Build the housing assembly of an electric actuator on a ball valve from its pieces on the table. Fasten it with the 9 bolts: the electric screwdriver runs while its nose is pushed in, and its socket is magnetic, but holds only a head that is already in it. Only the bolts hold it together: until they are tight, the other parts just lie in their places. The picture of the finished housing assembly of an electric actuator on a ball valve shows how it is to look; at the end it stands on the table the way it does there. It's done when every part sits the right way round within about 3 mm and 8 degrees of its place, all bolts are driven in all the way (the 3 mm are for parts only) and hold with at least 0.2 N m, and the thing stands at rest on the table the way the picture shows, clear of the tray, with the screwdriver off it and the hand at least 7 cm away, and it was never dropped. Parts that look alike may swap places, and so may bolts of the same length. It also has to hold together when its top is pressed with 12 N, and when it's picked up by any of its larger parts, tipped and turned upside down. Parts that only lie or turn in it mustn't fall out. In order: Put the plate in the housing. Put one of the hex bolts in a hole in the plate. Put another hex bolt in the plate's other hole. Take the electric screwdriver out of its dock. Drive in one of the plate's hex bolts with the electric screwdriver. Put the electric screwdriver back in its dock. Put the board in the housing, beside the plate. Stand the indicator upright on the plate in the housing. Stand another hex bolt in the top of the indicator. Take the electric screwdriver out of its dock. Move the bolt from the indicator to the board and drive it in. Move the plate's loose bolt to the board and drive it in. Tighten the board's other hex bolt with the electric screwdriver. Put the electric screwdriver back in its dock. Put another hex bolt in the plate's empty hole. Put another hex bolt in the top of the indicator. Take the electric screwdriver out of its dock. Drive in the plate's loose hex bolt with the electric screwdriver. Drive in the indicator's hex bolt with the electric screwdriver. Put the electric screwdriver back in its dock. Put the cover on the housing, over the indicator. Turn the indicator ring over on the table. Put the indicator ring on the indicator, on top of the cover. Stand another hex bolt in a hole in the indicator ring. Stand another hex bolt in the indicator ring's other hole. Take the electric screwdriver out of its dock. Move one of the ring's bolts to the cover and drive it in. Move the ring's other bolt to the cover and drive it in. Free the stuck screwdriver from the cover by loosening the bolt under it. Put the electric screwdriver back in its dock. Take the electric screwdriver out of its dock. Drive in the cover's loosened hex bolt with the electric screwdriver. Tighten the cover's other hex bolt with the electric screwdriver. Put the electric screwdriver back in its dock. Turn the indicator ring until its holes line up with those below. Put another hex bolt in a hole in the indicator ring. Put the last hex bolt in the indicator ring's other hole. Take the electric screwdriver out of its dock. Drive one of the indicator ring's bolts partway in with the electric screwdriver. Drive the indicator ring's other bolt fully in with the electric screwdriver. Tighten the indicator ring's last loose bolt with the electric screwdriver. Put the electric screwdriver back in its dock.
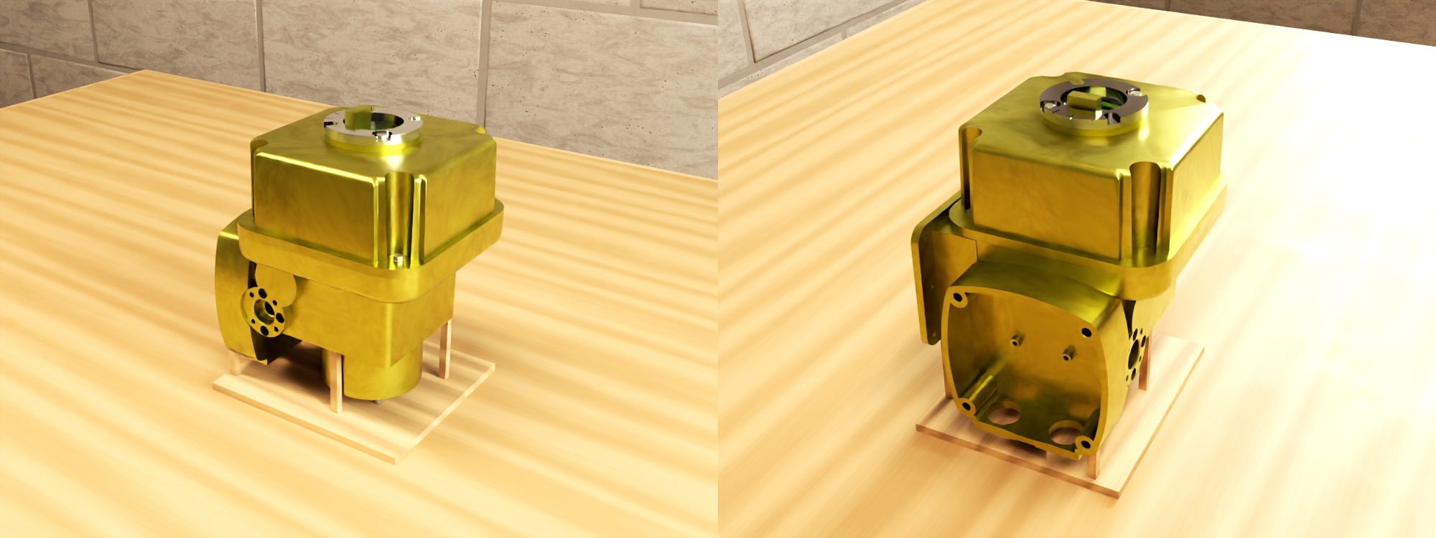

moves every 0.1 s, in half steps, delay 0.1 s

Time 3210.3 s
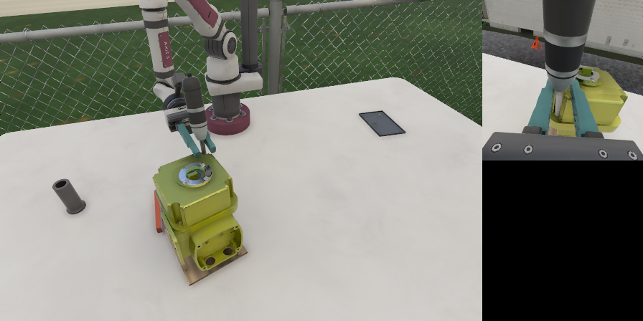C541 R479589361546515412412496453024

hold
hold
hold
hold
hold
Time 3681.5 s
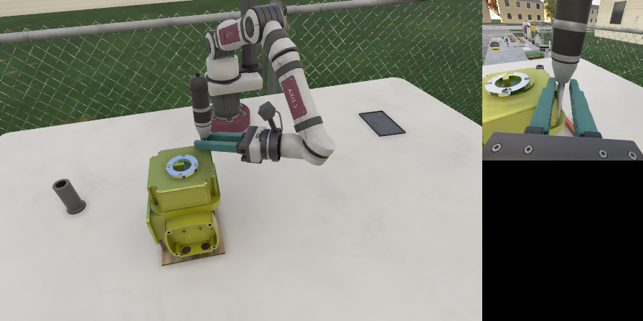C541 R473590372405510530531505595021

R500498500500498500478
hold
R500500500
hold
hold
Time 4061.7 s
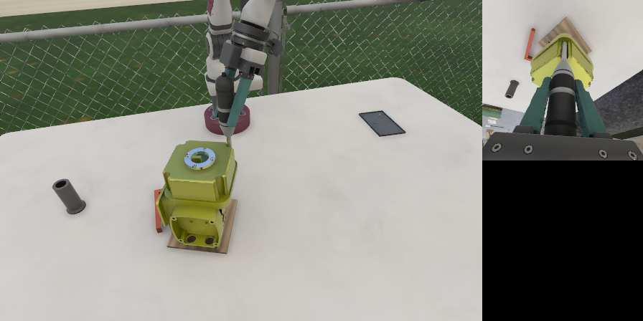C541 R489576369466591475558499419036

hold
hold
hold
hold
hold
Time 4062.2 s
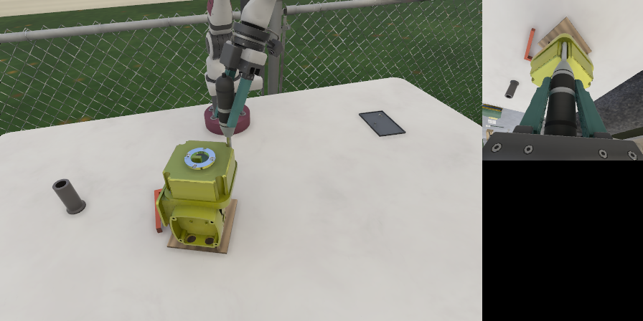C541 R489576369466591475558499419036

hold
hold
hold
hold
hold
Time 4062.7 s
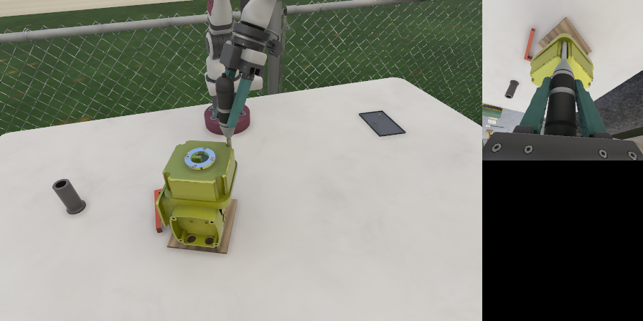C541 R489576369466591475558499419036

hold
hold
hold
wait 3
R500502500
R500500500
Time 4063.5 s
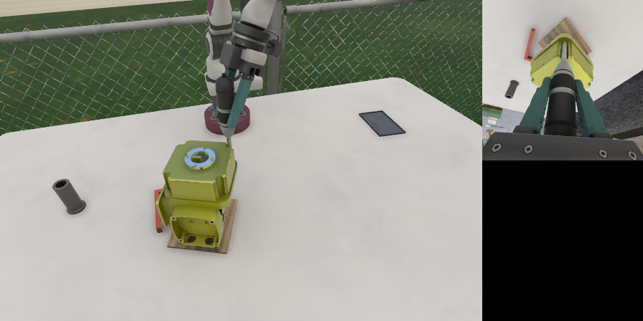C541 R489576369466591475558499419036

hold
hold
hold
hold
hold
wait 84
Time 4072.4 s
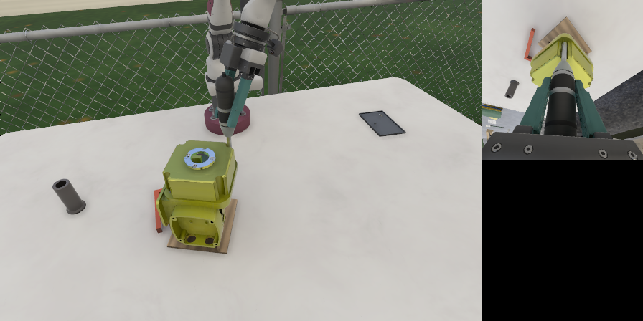C541 R489576369466591475558499419036

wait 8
R500500500
hold
R500498500
hold
R500496500
R500494500
R500492500
R500490500
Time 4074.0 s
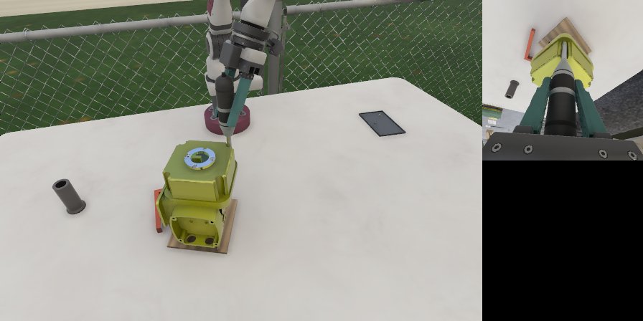C541 R489575369466591475558499419036

hold
R500494500
hold
hold
hold
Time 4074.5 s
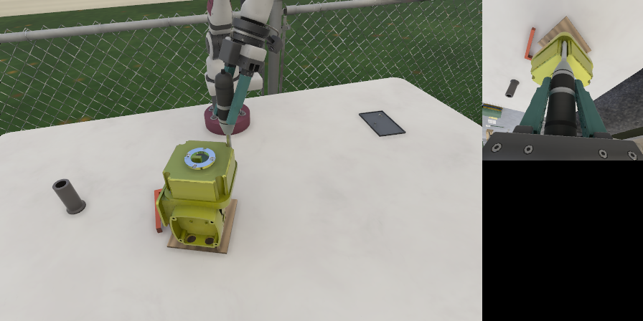C541 R489574369466591475558499419036

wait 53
R500500500
R500502500
R501502502
hold
R500500500
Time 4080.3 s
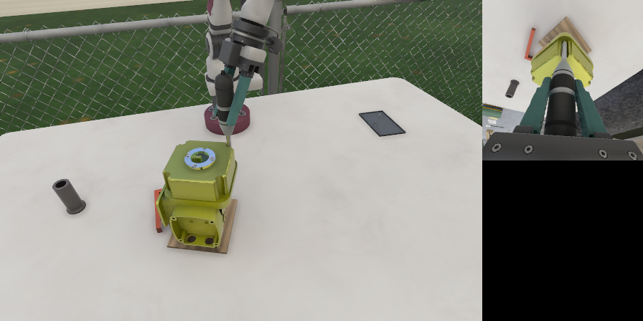C541 R489575369466591475558499419036

R500502500
hold
R500500500
R502502499
hold
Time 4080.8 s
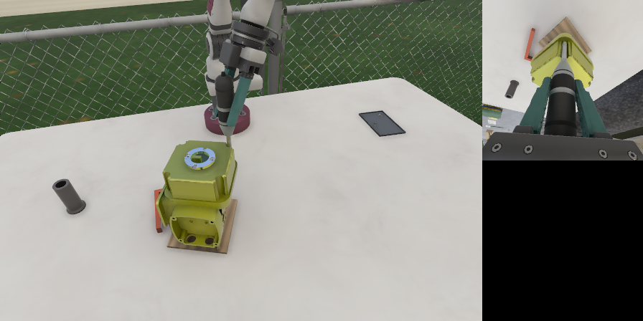C541 R489576369467591475558499419036

hold
R500502500
hold
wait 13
R500504500
hold
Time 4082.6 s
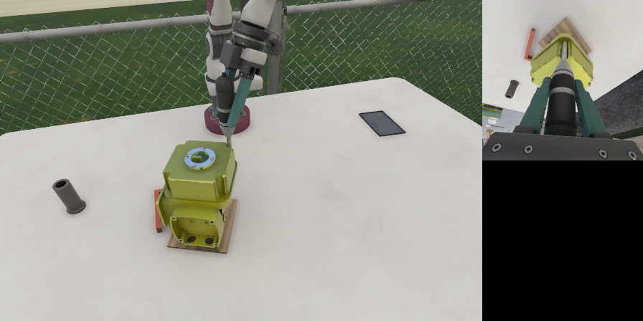C541 R489576369466591475558499419036

R500504500
R500504500
hold
R500504500
hold
R498506501
R500506500
